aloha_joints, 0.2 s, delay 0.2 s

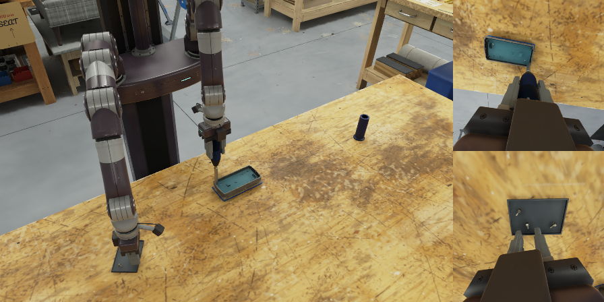R joints 17 83 7 54 0 37 97, 547 -335 790, -1 1 -100, -92 40 1, 26. L joints -24 44 10 106 -1 21 25, 416 31 941, 1 0 -100, -1 -100 0, 37. Torso joints 802. Base. Camera 1256 -453 1767, -65 41 -65, 53 85 0
[-0.422, 0.764, 0.167, 1.849, -0.018, 0.358, 0.433, 0.39, 0.294, 1.447, 0.114, 0.934, -0.001, 0.648, 1.685, 0.27, 0.802, 0.000, 0.000, 0.000]

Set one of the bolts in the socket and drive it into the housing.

[-0.422, 0.770, 0.170, 1.845, -0.009, 0.351, 0.424, 0.29, 0.294, 1.448, 0.114, 0.933, -0.001, 0.649, 1.685, 0.27, 0.802, 0.000, 0.000, 0.000]
